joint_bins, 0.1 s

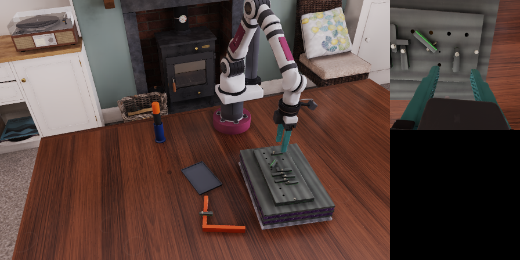R joints -10 23 111 -17 56 96, 351 57 895, -4 -4 -100, -99 15 4, 45. Camera 1127 -416 1604, -79 17 -59, 25 97 -5

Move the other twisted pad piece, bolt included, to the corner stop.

126 137 110 112 154 134 141
